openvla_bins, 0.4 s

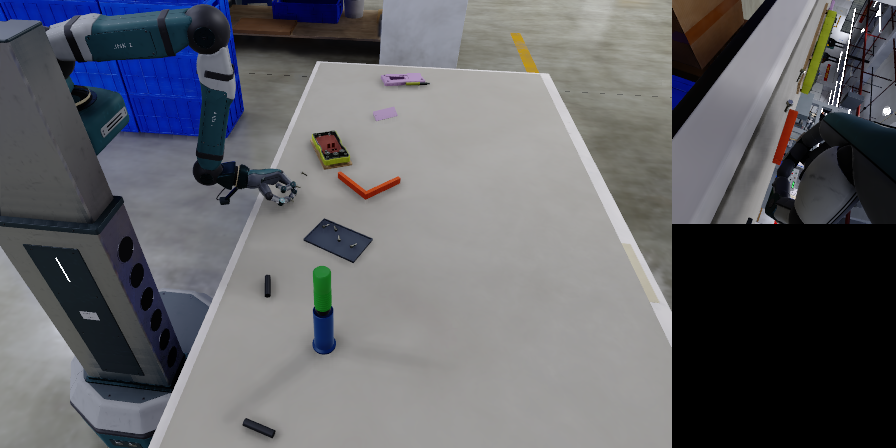R -116 -67 1240, 76 64 -6, 56 -61 56, 0, tips 17 37 106, 20 52 107, 7 44 64. Base. Camera 1551, 0 -75 -66

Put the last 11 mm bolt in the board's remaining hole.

127 124 124 168 126 160 1 128 128 128 128 128 128 128 128 129 128 128 128
